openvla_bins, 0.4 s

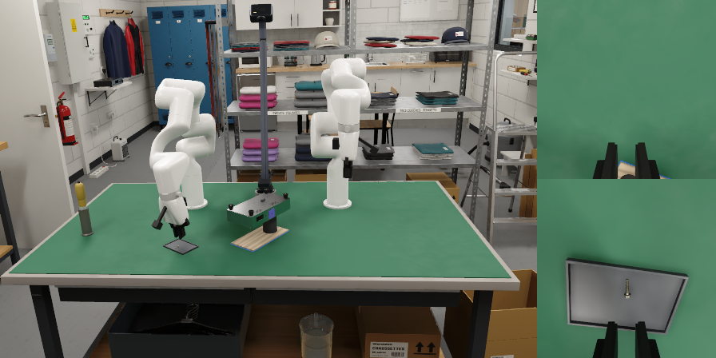R -334 194 1759, 12 89 45, -85 -14 50, 14. L 290 -31 1719, 4 95 32, -25 32 -91, 14. Camera 797, -3 -95 -32

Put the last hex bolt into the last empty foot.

127 146 134 120 126 133 41 128 128 128 128 128 128 41
